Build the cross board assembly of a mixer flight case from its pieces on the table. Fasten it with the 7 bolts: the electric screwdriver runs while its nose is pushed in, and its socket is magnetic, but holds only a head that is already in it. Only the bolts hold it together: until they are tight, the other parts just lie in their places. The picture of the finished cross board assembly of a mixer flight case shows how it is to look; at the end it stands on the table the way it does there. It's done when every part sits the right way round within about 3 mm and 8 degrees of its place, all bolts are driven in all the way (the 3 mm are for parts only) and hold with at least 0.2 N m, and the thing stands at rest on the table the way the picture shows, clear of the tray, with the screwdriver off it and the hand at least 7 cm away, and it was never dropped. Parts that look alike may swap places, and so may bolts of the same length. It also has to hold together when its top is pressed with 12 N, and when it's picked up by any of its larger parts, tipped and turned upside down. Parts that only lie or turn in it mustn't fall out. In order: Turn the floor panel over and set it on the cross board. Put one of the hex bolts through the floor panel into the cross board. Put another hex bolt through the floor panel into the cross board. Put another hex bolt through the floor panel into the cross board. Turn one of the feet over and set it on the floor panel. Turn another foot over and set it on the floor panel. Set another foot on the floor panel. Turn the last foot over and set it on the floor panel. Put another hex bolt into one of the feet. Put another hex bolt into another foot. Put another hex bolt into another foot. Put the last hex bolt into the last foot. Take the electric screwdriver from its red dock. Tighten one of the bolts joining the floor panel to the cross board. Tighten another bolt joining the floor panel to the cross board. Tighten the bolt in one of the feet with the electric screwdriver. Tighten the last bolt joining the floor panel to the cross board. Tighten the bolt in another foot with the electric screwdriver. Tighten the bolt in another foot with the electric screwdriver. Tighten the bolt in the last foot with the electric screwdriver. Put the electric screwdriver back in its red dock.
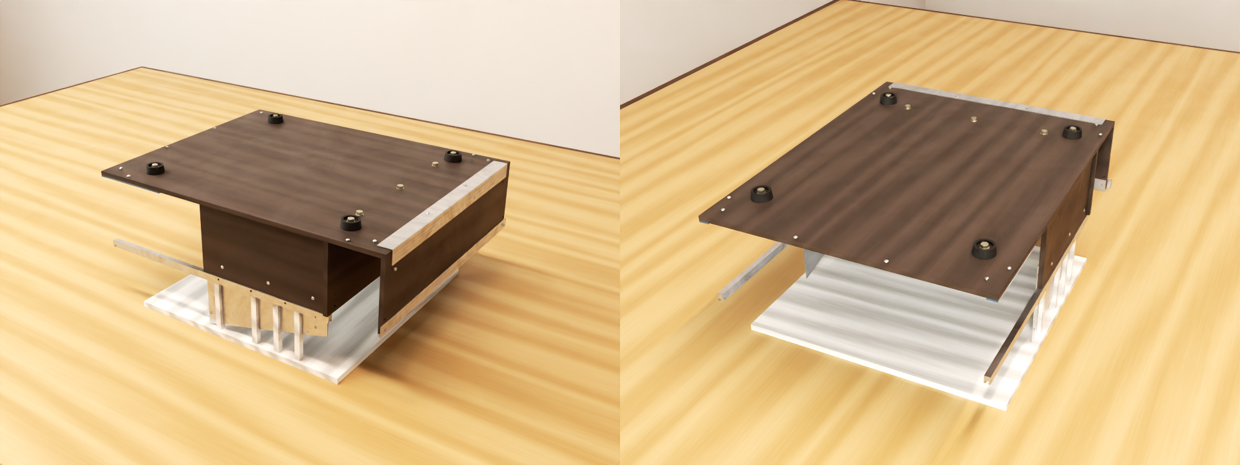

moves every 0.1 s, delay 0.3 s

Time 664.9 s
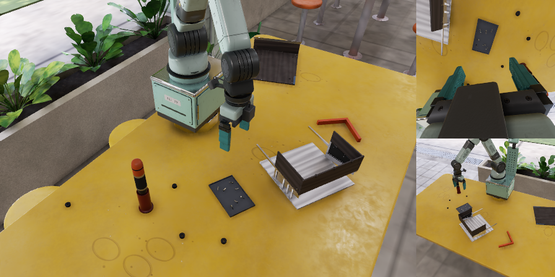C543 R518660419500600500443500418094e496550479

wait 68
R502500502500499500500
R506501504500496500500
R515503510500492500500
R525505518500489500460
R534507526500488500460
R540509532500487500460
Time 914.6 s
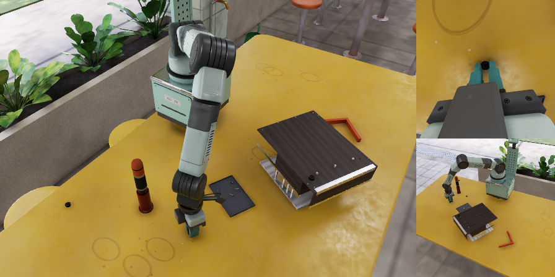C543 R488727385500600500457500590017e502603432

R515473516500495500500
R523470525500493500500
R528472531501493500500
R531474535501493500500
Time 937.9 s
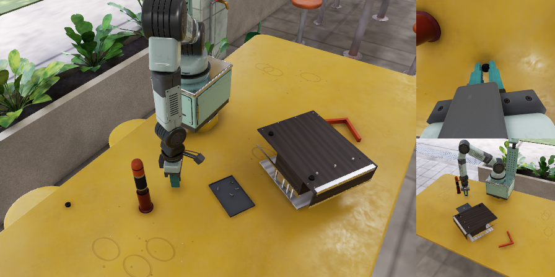C543 R473720428501600499505501600017e474583440

R547473488500486497500
R550478491500485497500
R553480493500484497500
R554483497500484497500
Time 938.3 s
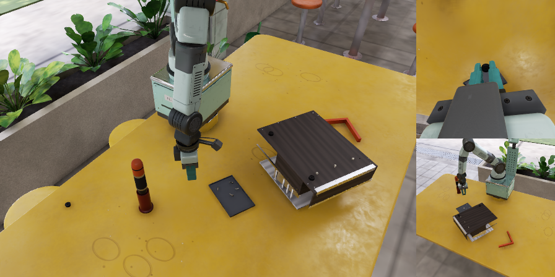C543 R489706423505600498489502599017e492571450

R555485500500483497500
R555487505500483497500
R556486508500483498500
R553487511500484499500
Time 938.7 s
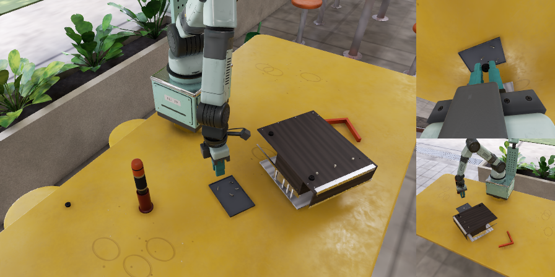C543 R511698421509600500467503594017e506567458

R553487514501484499500
R552488517501484499500
R552487521500483499500
R548487523500483500500
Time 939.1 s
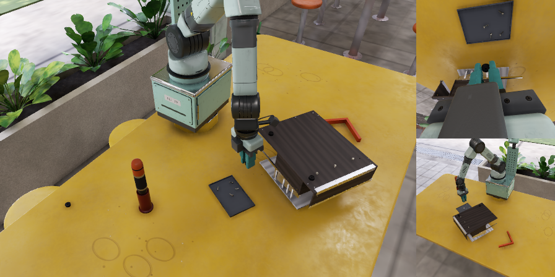C543 R533692425511599503445504584017e516565465

R548486526500483501500
R547486529500483501500
R545486532500484501500
R542488533500484501500
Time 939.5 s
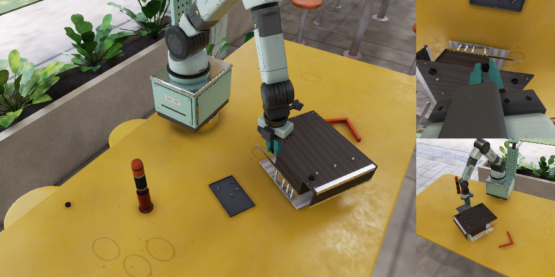C543 R554687434510599506427504568017e525564474

R540488536499484502500
R538490537498484502500
R538491540498483502500
R535497542498483502500
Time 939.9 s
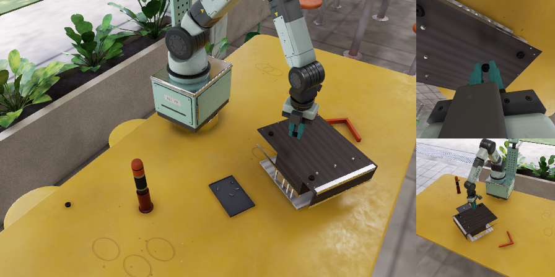C543 R573681448507600507412502548017e531563484

R532502543497484502500
R527511541497486502500
R524518537497487501500
R517524528497490501500
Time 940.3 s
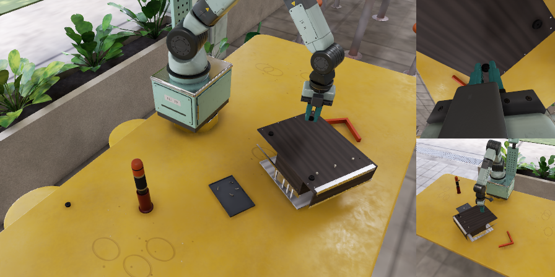C543 R586678462502600505404501529017e537563495

R511525519498494500500
R505520509499497500500
R502513504
R501506501
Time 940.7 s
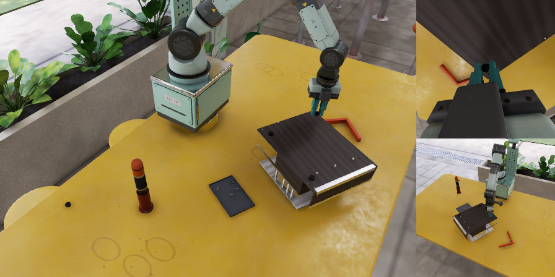C543 R596686479499600501400499510017e545568503

hold
R500500500
hold
hold
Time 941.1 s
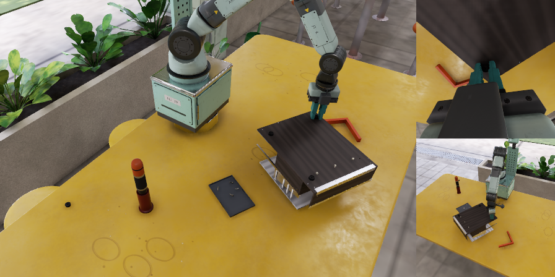C543 R597691480499600500400499508017e549571504

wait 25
R500501500
R500502500
R500503500
R500502500
R500502500
R500502500
hold
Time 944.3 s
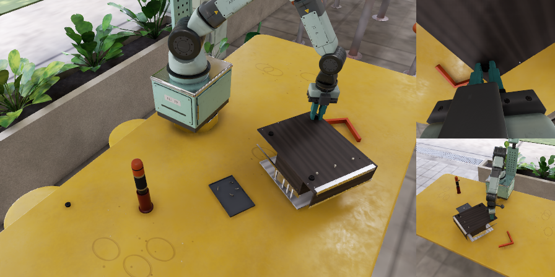C543 R597692480499600500400499508017e549572504

hold
hold
hold
hold
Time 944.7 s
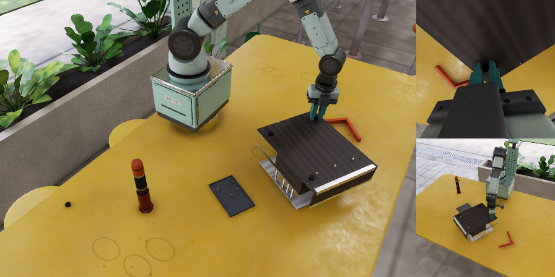C543 R597692480499600500400499508017e549572503

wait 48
R500500500500500500514
R500500500500500500509
hold
R500497499
R499491497500501500500
R497483488501503500500
R494476478502506500506
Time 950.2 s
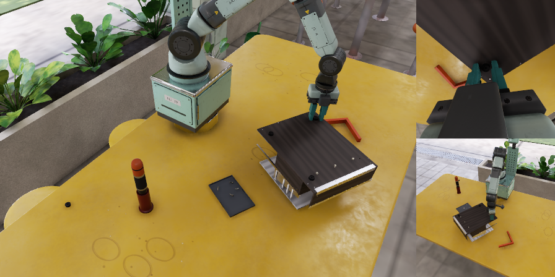C543 R597692480499600500400499508026e549572503

R491474465502509500500
R488477458502511501500
R484482452503512501500
R481488452503513501500
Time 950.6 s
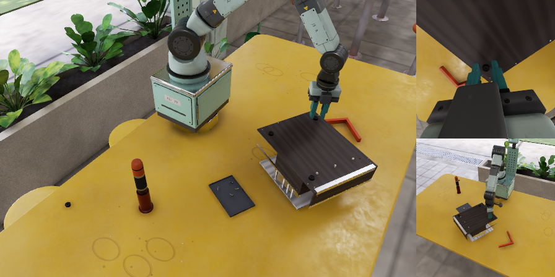C543 R596686476499600501401499512029e546569501

R478493450503514500500
R476497452503513500500
R473499452503513499500
R472501455503513499500
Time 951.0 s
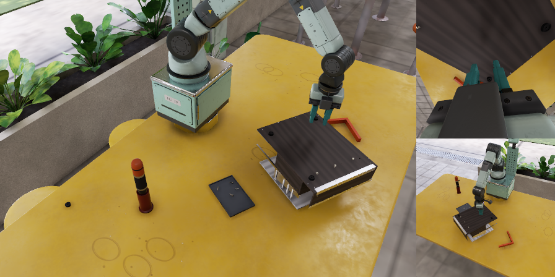C543 R590678457499600505404497529032e541567492

R470503455503513499500
R467504457503513499500
R465505458503513499500
R464505460503513499500
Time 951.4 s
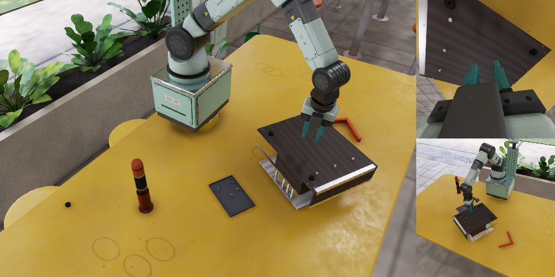C543 R579677437501600510412497546032e537569481

R463506462503513499500
R460506463502513498500
R459507465502512498500
R457507466502512498500
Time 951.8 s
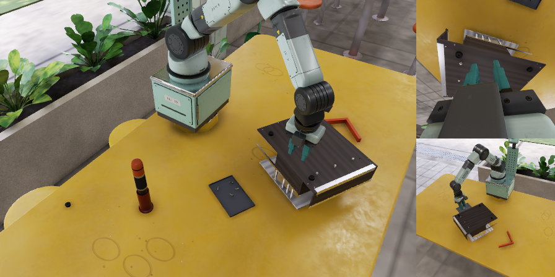C543 R566679420505599514422495562032e532573469

R456507469502513498500
R455507472502513497500
R453506473502513497500
R452507474502512497500
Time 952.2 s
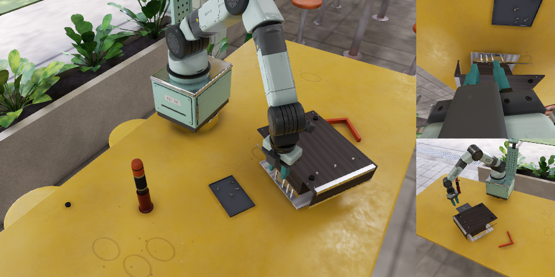C543 R549682404510598516434495575032e524576458

R452506477502512497500
R450507479502512497500
R451507482501512497500
R449507483501513497500
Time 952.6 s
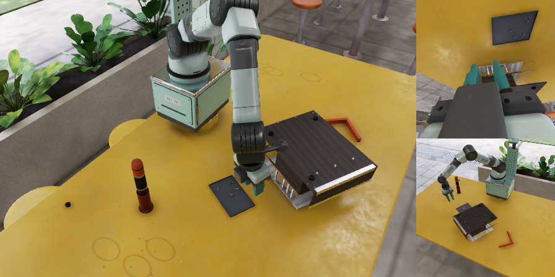C543 R530685393517597517448495585032e514580449

R450506486501512497500
R446506487501512497500
R448506490501512496500
R447506492500512496500
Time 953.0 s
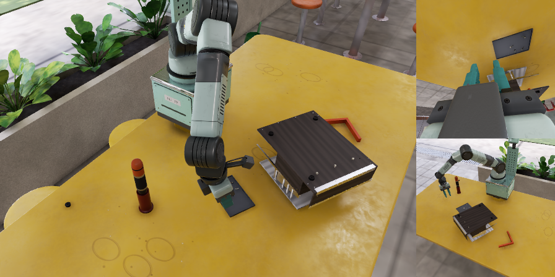C543 R509688385524596515464494593032e502584442

R447506495500512497500
R446507497500512497500
R446507499500512496500
R446506501499512496500
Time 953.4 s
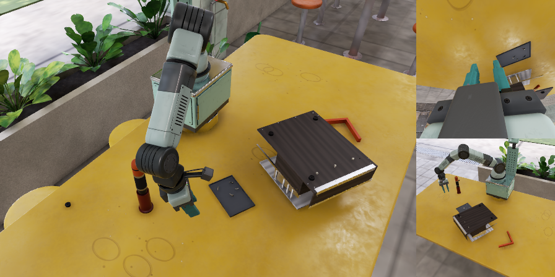C543 R487690380532594511481495598032e487587437

R446507503499512496500
R447507505499512497500
R446508508500512497500
R447507509499511497500
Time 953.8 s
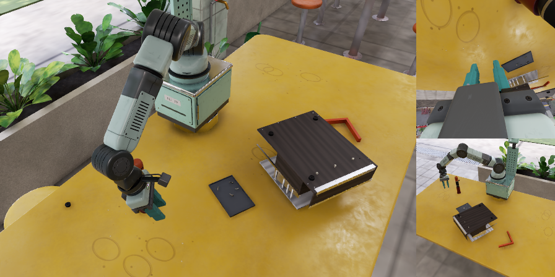C543 R467693379537592506495495600032e473591435

R447508512499512496500
R450509513498511496500
R448511517498512497500
R450512518498512497500
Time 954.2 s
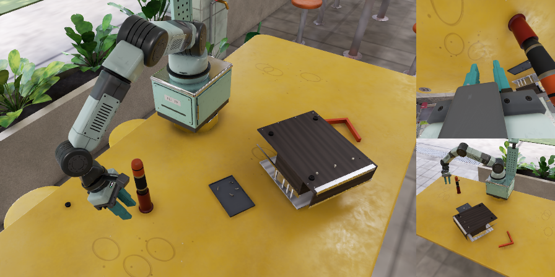C543 R442696382543590498514496599032e458595436

R452513519498511497500
R452515521498511497500
R455517522498511497500
R456520524498511498500
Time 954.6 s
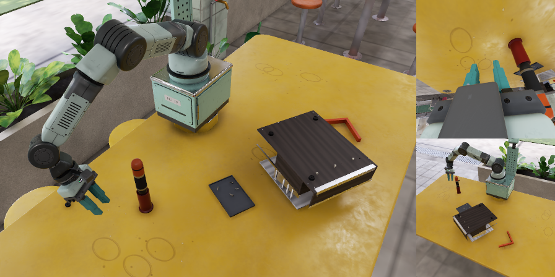C543 R421700388546588488530497595032e443600440

R460522523497510498500
R463524523497509498500
R470524520498507498500
R476523517499506499500
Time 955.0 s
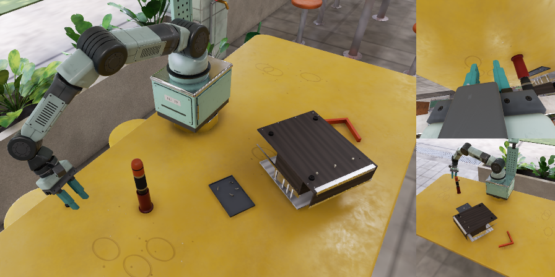C543 R402707397547585478545498589032e429608446

R484517512499504500500
R489512508499503500500
R494506504
hold
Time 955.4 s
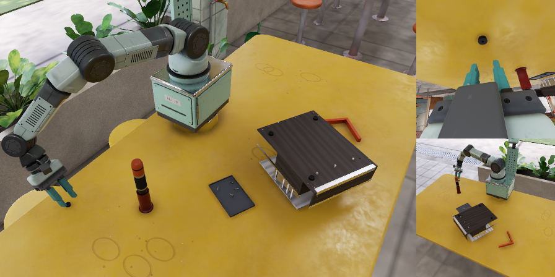C543 R389717406547583471554499584032e418617452

hold
hold
hold
Re497498504
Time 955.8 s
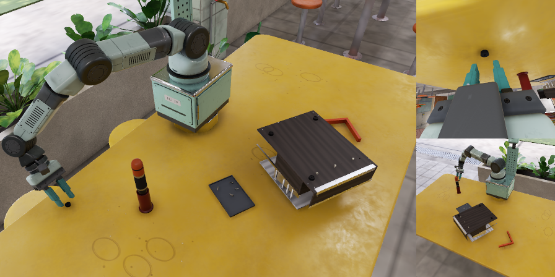C543 R386720408546583468556500583032e416620454

hold
hold
hold
hold
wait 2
